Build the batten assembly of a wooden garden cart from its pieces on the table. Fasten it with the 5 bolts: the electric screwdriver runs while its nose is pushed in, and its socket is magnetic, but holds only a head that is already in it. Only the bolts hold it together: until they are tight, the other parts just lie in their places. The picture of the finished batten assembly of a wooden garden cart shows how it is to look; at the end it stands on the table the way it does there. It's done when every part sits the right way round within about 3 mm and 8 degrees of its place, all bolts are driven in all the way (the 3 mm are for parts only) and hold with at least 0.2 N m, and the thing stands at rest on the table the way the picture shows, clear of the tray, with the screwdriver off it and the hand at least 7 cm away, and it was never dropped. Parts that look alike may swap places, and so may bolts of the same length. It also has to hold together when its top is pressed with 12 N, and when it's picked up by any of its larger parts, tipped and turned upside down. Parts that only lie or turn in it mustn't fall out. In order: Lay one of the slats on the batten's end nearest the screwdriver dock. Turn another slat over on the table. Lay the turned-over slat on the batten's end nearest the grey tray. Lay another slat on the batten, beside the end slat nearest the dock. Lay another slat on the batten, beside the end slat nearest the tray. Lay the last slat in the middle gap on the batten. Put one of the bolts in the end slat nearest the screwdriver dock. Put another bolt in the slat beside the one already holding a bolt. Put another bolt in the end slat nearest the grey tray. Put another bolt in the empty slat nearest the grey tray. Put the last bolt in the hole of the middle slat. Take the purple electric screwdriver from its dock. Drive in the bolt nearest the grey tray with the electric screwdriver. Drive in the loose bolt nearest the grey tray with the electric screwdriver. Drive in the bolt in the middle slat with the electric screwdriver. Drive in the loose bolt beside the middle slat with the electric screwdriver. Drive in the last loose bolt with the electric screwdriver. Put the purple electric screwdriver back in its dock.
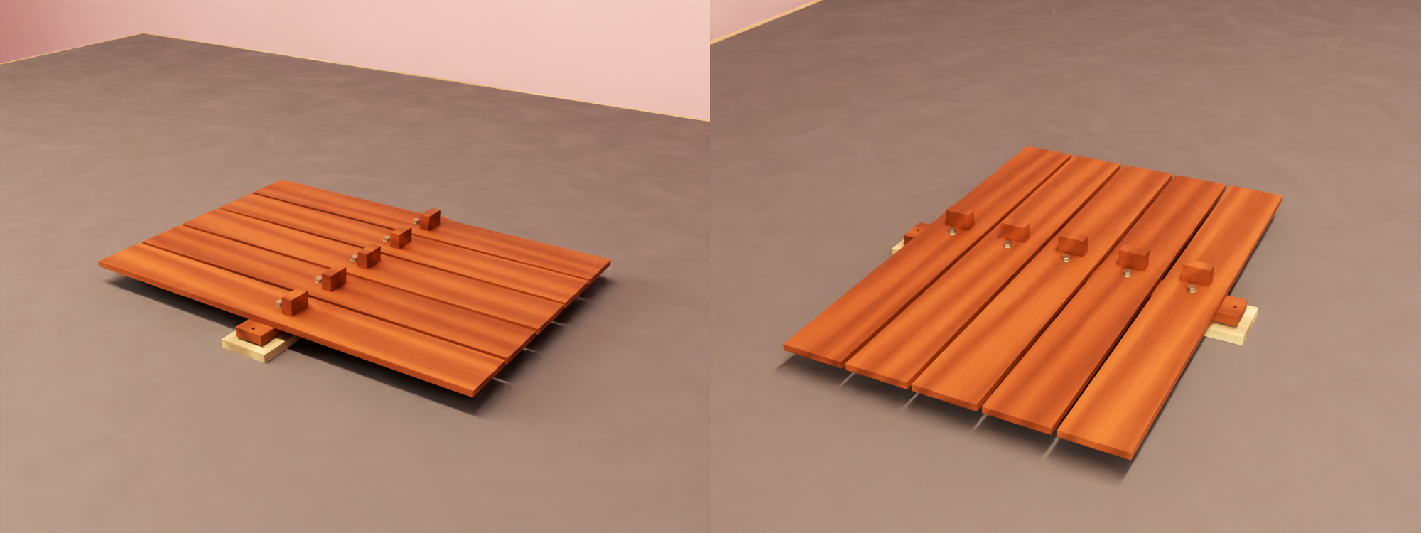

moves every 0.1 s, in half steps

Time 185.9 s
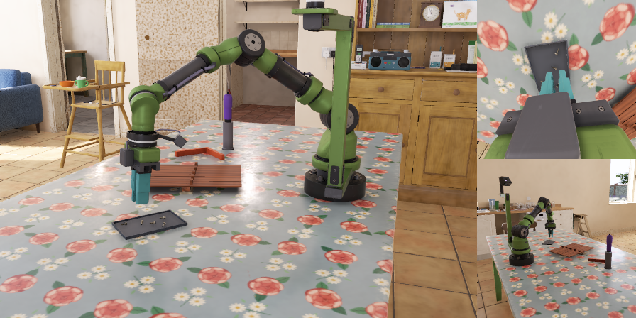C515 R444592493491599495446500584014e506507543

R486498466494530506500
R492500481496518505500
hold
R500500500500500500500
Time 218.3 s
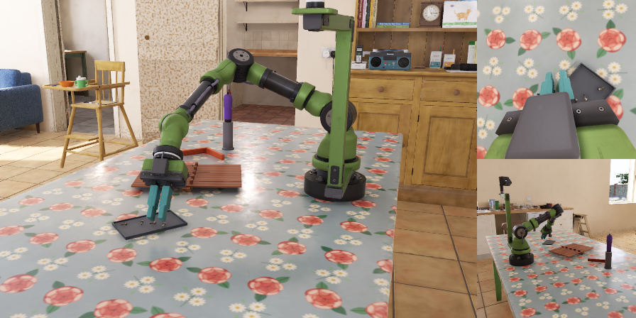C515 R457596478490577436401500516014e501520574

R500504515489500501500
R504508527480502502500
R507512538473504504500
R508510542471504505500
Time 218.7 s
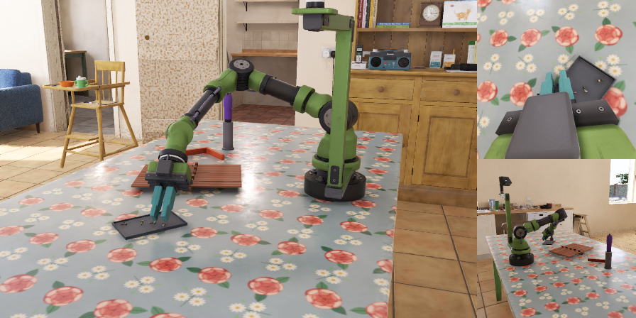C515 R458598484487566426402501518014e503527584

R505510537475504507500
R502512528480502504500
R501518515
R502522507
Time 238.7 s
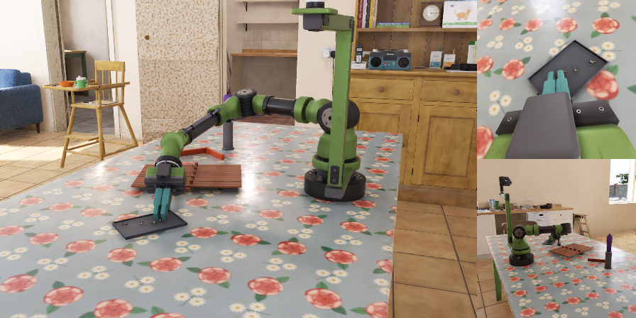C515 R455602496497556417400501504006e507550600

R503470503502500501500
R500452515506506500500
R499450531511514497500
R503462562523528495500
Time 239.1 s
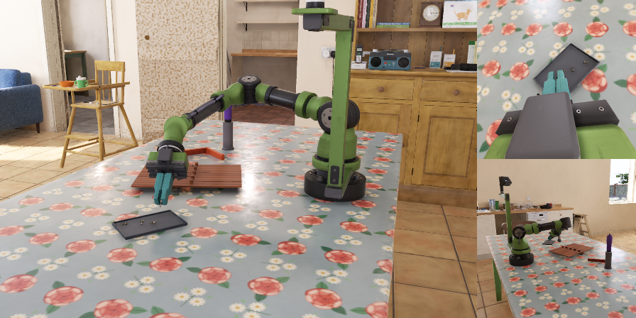C515 R456593501492561421401501511006e510540601

R509480591532542491500
R510492608538552487500
R510498612539554483500
R508498614540554479500e557378445
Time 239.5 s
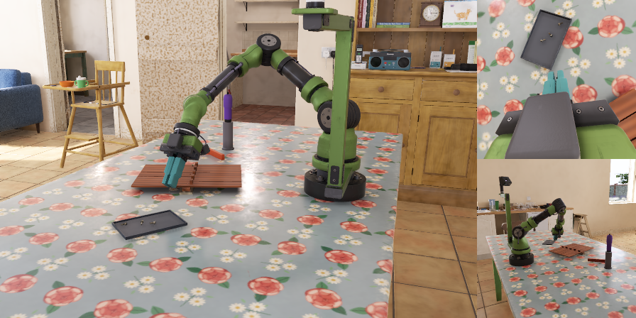C515 R458591524474581448412502548006e523510599

R505498615537554476500
R503498616534554471500
R502498618533554469500
R503500614529554467500
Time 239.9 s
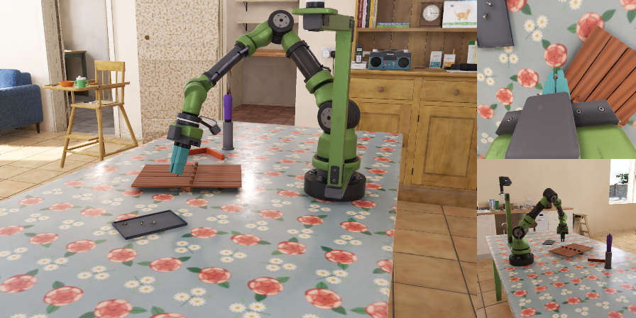C515 R459590549478596480439502579006e531494587

R505502611524554466500
R506502607520552464500
R506502607516550463500
R508502601512546462500e465530510
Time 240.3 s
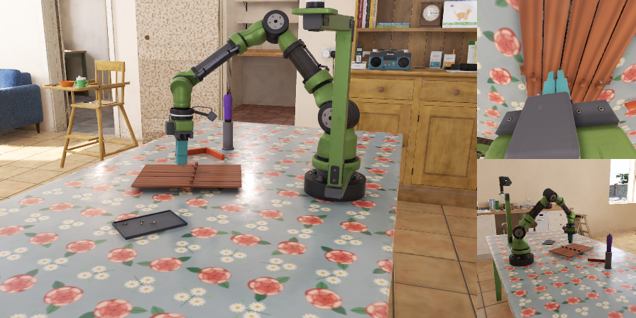C515 R460591572500600498473502596006e527494583

R508500593509542465500
R507508578507536473500
R505518558505528478500
R504526535504516487500
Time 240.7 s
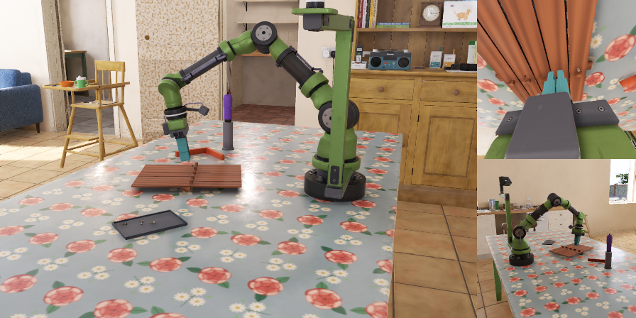C515 R461593587519598499498501600006e520501586

R502526513
R501518504
R500506500500500500500
hold
R498500499
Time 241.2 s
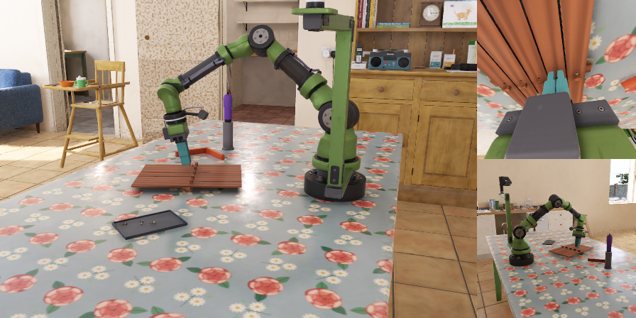C515 R461596588520598500499500600006e519503587

hold
hold
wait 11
R504504501
R510508501
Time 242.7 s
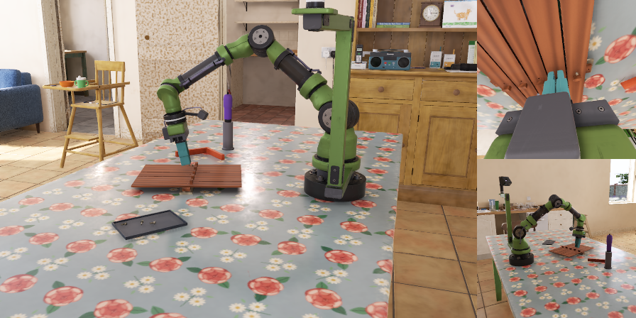C515 R461596588520598500499500600006e519503587

R510510501
R506508500500502500500
R503508499
R500508500
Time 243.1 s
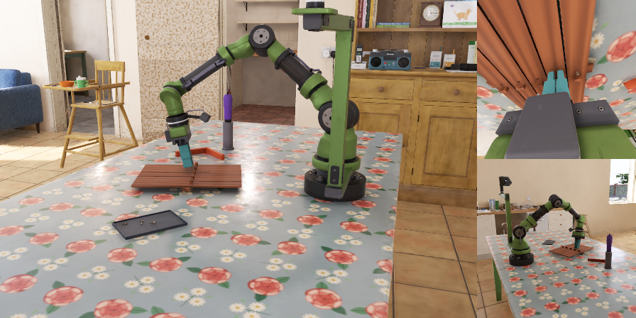C515 R463598588520598500499500600006e519503587

R498508499
R498506499
R500506500
R502506501
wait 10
R500504500
hold
R502502501
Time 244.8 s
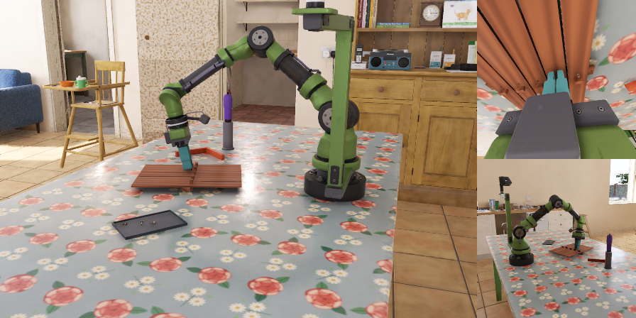C515 R463599588520598500500500600006e518504587

hold
R504502501
hold
R502502501
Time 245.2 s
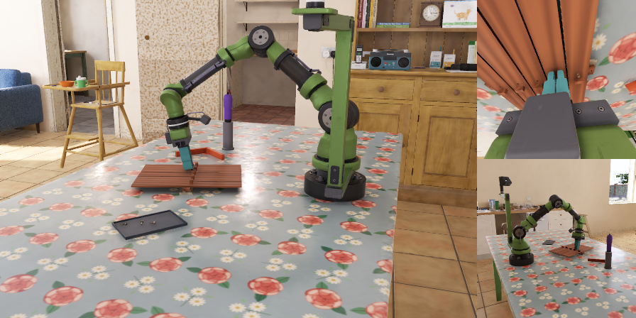C515 R463600588520598500499500600006e519504587

R502504501
hold
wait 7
R499500502500500500515
R499500502500500500508
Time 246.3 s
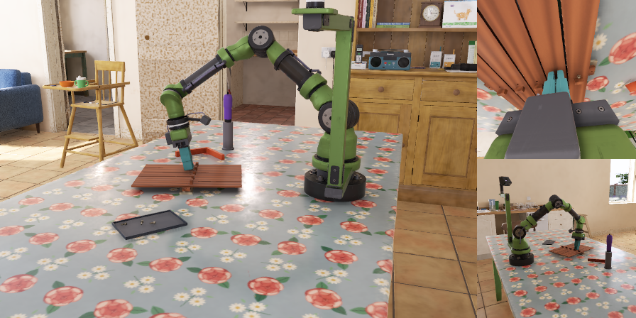C515 R463600588520598500499501600006e519504587

hold
hold
R500500500
hold
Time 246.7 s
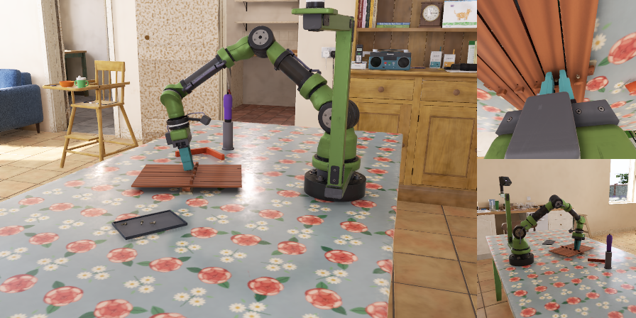C515 R463600588520598500500501600014e519504588

hold
hold
hold
hold
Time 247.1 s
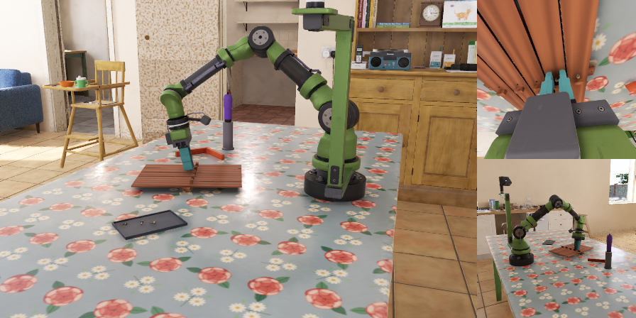C515 R463600588520598500499500600014e519504588

hold
hold
hold
hold
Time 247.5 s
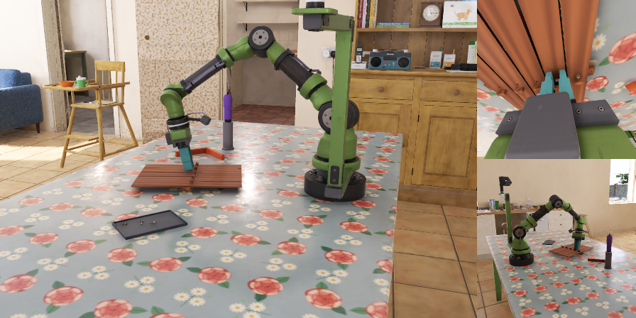C515 R463600588520598500499500600014e519504588

hold
hold
hold
hold
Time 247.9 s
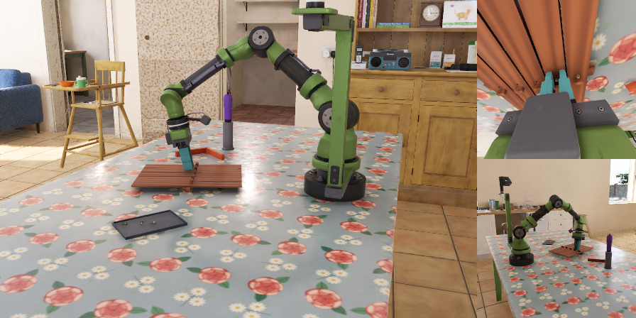C515 R463600588520598500499500600014e519504588

hold
hold
hold
hold
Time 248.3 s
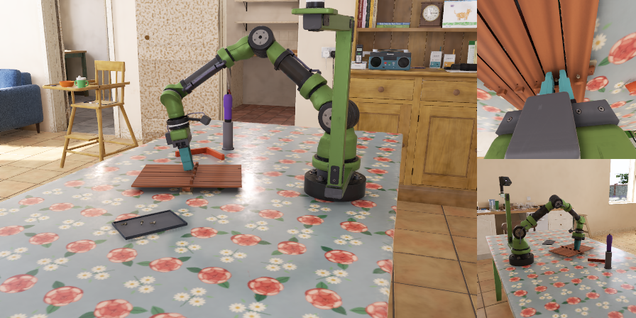C515 R463600588520598500499500600014e519504588

hold
hold
hold
hold
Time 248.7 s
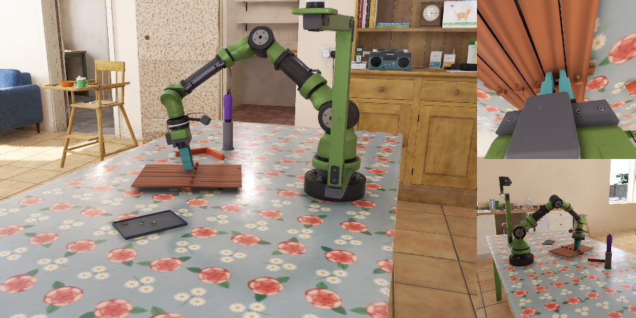C515 R463600588520598500499500600014e519504588

hold
hold
hold
hold
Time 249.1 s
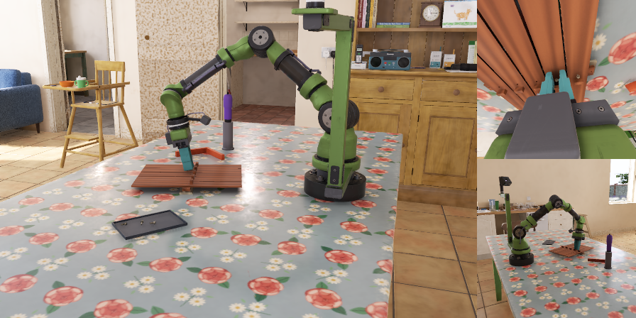C515 R463600588520598500499500600014e519504588

hold
hold
hold
hold
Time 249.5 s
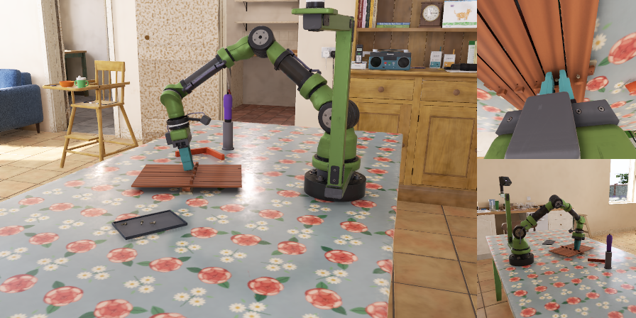C515 R463600588520598500499500600014e519504588

hold
hold
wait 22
R501498498
R499484497
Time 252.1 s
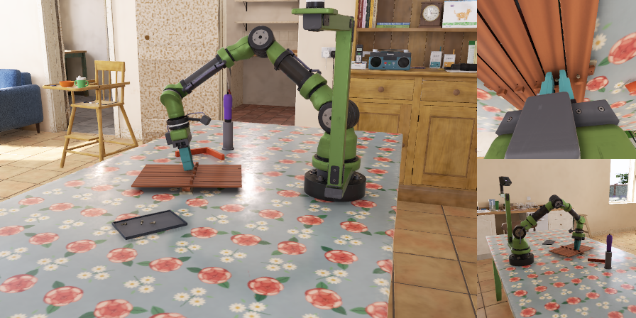C515 R463600588520598500499500600014e519504587

R497466491499500502500
R489464463501502511500
R480472431500504519500e517470480
R476486410501504523500
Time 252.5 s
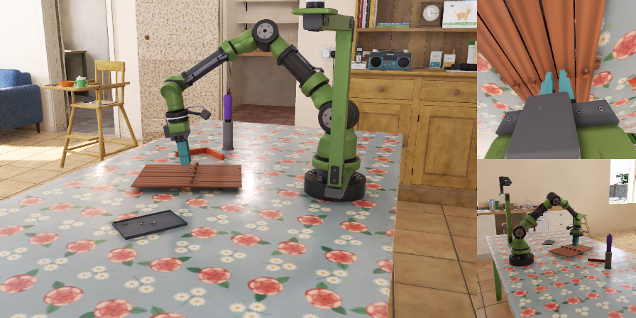C515 R461593580513599500501500600014e522499584

R477498402500506527500
R475500395501506530500
R473498395501506530500
R475494395501506530500
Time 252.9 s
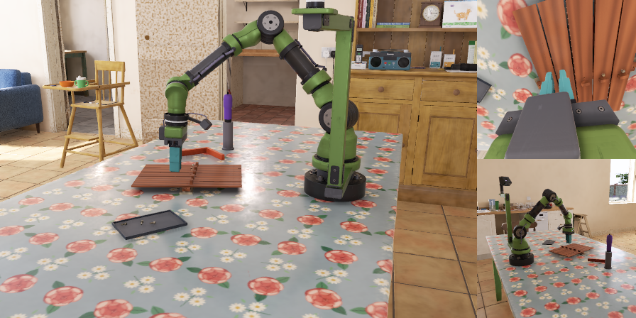C515 R455593559492600501505500600014e523494576

R478492397501506530500
R478494397502506528500e497486444
R475498395502506528500
R473500395501506530500
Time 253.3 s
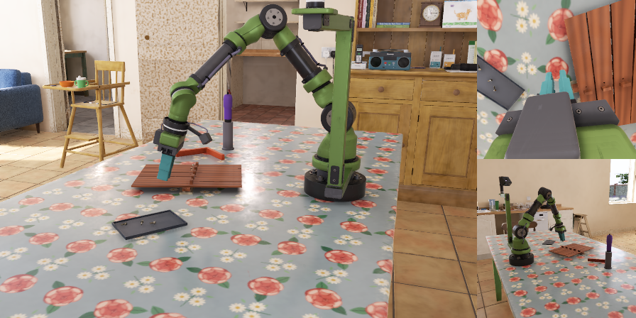C515 R450592536472596503509499600014e522491563

R474500397501508530500
R475500395504508528500
R473498395504506528500
R474498397504506528500
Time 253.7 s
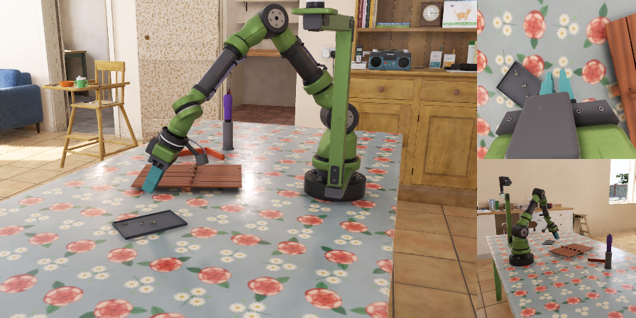C515 R445592514452587507514499599014e521491544

R476498404502506526500e493524424
R480502418502506521500
R482506438503504518500
R489514463502502513500
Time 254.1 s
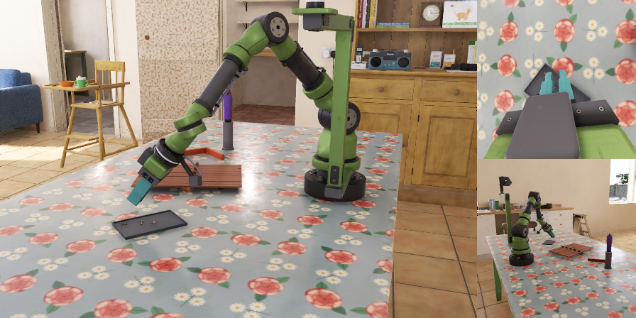C515 R440592497439578511518500598014e519497530

R494520486
R497516497
hold
hold
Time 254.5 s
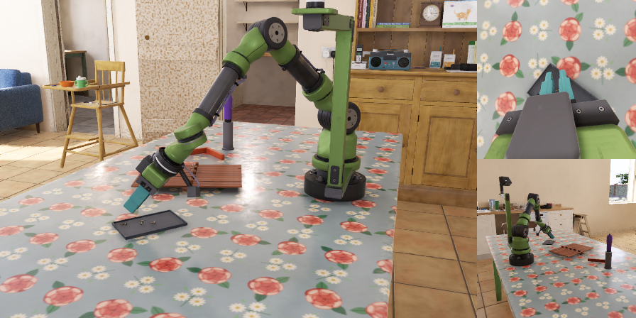C515 R439595495437577512518500598014e518499527

hold
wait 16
R507502498501500504500
R518504497503502511500
R529508495504502520500
